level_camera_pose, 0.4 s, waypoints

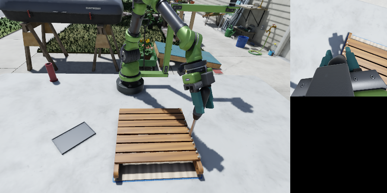R 215 335 402, 30 84 -44, -83 0 -56, 38. Camera 551, 3 60 80, 100 -5 0
R554584351530584456417500444038

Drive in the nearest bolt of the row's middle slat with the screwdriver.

R553585350530585456417500444000
